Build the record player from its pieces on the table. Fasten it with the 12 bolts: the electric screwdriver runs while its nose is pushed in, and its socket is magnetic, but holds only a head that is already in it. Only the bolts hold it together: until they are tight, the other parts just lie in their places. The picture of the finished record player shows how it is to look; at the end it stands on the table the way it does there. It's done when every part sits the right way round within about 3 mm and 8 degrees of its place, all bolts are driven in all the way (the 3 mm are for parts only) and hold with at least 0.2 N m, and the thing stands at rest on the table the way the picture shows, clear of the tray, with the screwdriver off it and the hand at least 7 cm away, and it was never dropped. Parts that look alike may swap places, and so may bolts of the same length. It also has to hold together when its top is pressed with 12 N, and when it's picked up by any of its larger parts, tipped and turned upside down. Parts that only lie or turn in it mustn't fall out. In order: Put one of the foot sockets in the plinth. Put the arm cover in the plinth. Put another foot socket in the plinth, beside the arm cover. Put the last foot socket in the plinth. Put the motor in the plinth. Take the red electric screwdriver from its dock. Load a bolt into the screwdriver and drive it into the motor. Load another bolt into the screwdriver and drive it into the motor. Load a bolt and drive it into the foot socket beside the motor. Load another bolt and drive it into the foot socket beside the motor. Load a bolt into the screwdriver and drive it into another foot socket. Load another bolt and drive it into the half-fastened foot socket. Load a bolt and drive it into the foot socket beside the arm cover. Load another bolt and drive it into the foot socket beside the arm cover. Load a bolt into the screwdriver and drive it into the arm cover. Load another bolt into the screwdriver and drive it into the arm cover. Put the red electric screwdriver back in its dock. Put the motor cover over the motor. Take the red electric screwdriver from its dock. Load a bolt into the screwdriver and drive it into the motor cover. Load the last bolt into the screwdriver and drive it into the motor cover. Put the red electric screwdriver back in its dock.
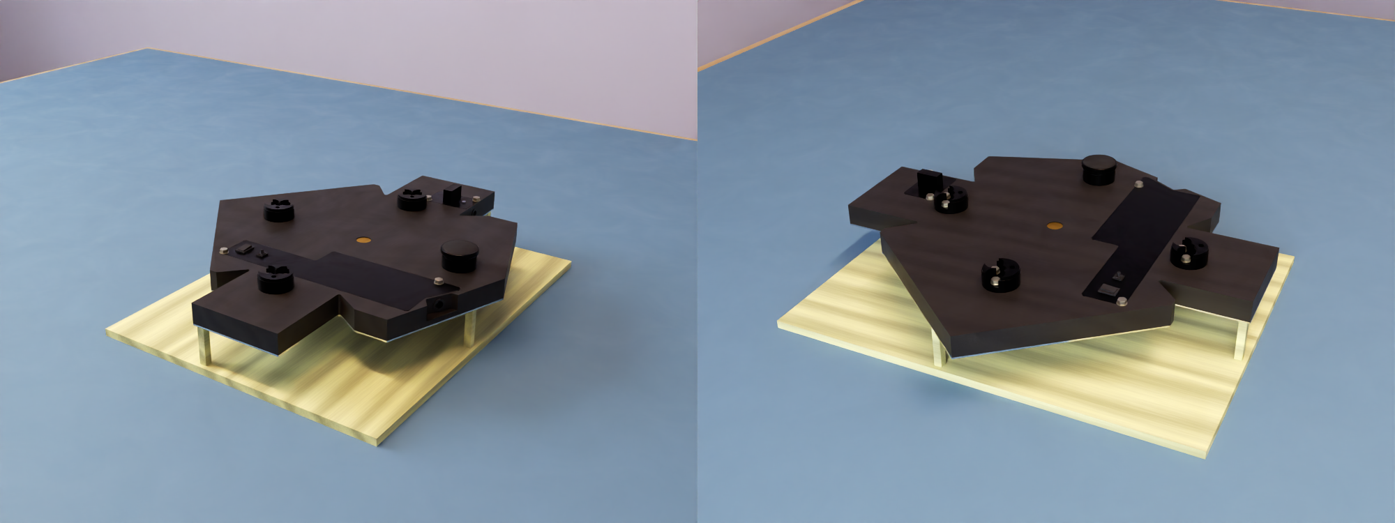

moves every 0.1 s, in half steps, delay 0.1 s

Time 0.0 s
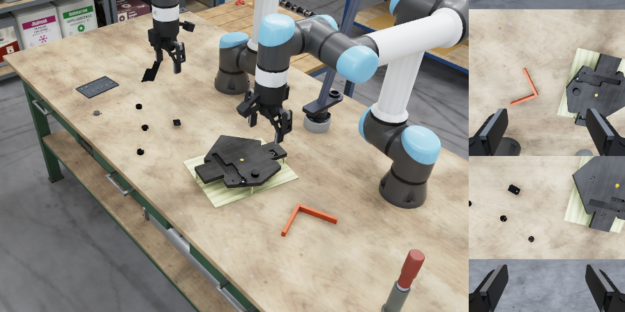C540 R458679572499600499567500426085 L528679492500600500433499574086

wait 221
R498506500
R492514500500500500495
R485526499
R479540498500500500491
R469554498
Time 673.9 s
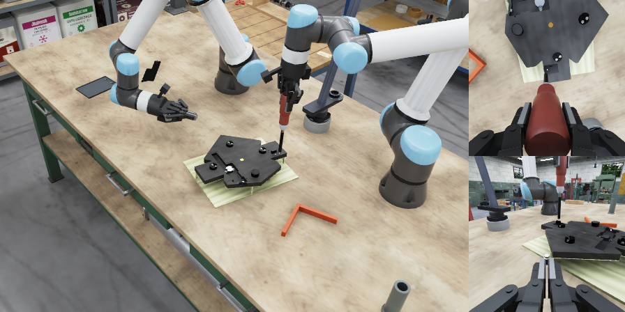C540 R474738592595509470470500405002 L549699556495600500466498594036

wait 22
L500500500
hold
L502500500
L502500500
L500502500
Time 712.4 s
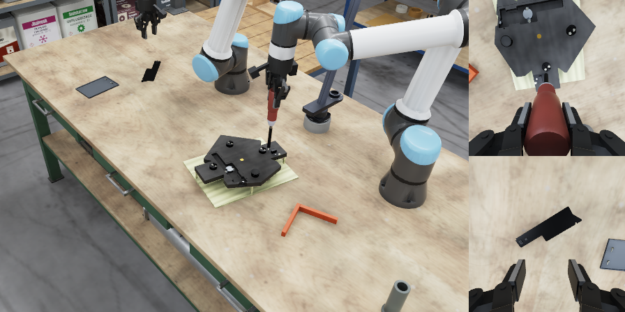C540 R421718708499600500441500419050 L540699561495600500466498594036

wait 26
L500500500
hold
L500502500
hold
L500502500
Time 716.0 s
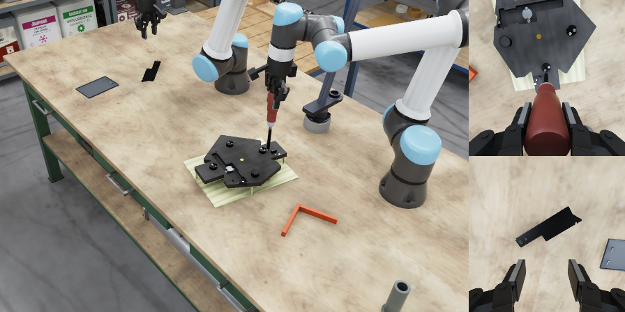C540 R421718708499600501441500419050 L539700561495600500466498594036

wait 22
L502498500
L502500500
hold
L500502498
L500502498
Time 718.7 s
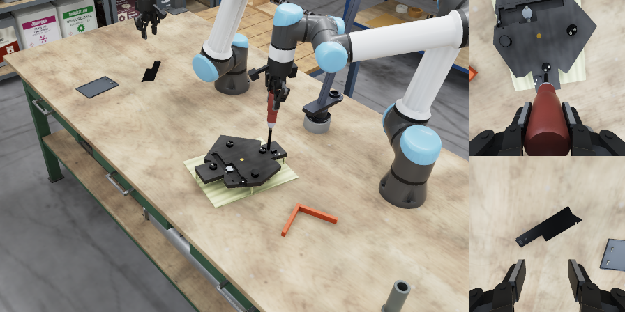C540 R421718708499600501441500419050 L539700561495600500466498594036

L500502500
hold
hold
hold
hold
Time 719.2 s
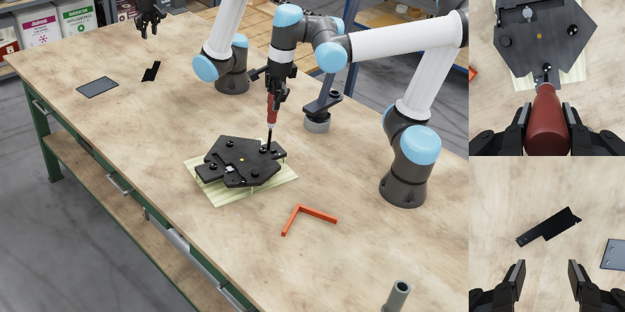C540 R421718708499600501441500419050 L539701561495600500466499594036

hold
hold
hold
hold
hold
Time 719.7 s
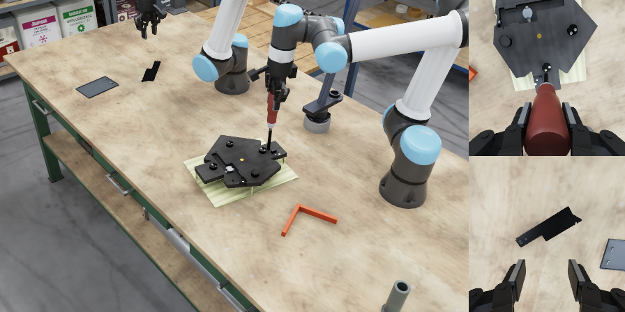C540 R421718708499600501441500419050 L539701561495600500466499594036

hold
hold
hold
hold
hold
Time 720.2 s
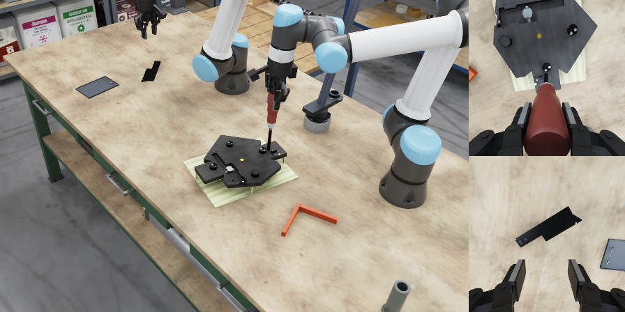C540 R421718708499600501441500419050 L539701561495600500466499594036

hold
hold
L500502502
hold
L499502504
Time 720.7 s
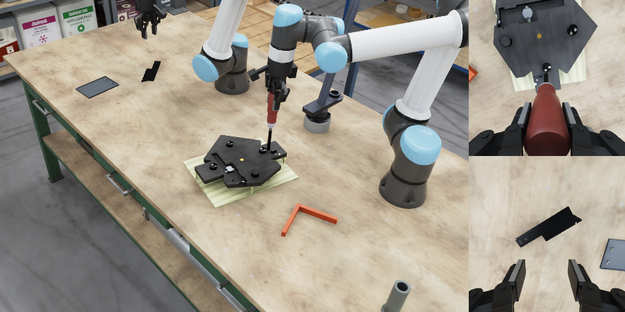C540 R421718708499600501441500419050 L540701561495600500466499594036

hold
L499502504
hold
L498500502
hold
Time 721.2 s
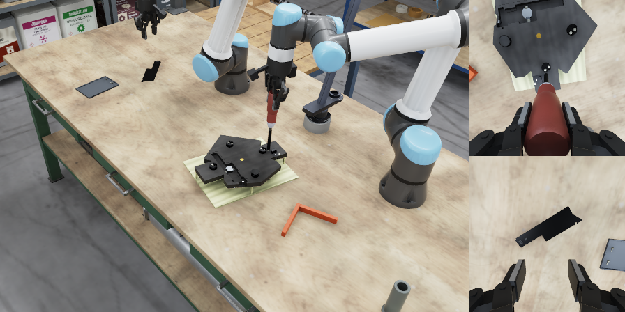C540 R421718708499600501441500419050 L539701561496600499466500594036

L500500498
L501500496
L503500495
hold
hold
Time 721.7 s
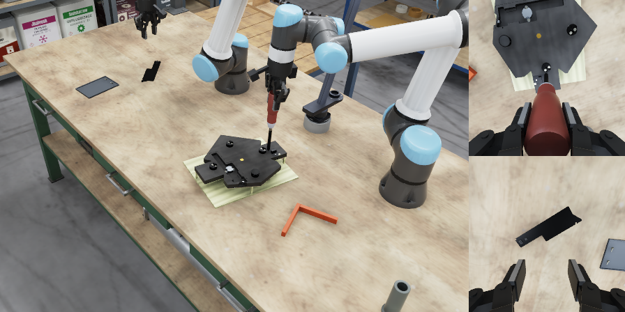C540 R421718708499600501441500419050 L540701561495600500466498594036

hold
hold
L498500502
hold
hold
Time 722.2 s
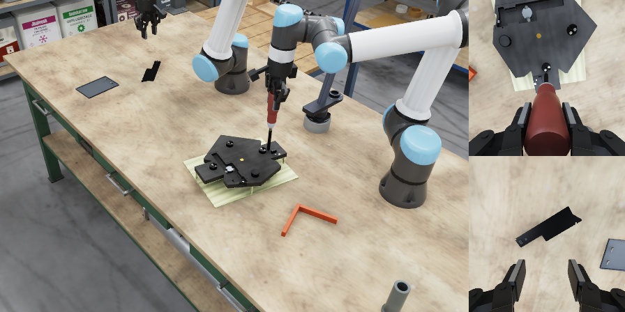C540 R421718708499600501441500419050 L539701561496600500466499594036

hold
hold
hold
hold
hold
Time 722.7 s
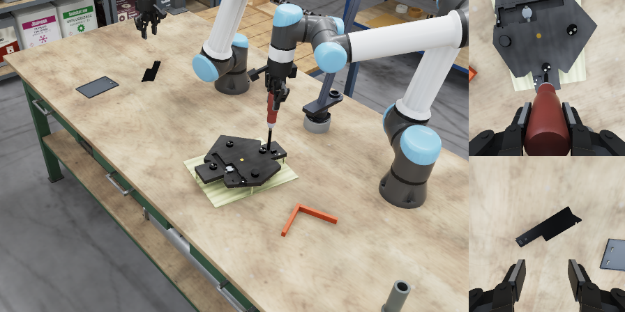C540 R421718708499600501441500419050 L539701561496600500466499594036

hold
hold
hold
hold
hold
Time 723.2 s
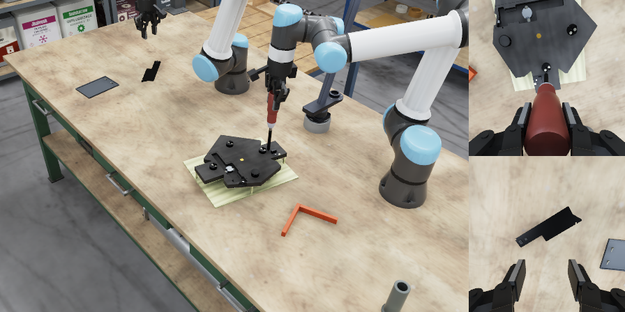C540 R421718708499600501441500419050 L539701561495600500466499594036

hold
hold
hold
hold
hold
